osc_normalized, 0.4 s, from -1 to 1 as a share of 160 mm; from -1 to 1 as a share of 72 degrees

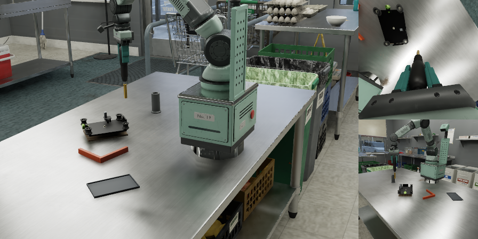R 486 -118 276, 0 0 -100, 80 -60 0, 34. Camera -629 1469 713, 44 -83 -35, -88 -47 -2

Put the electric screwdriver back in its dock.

[-0.222, -0.519, 0.057, -0.002, 0.004, 0.183, 0.49]
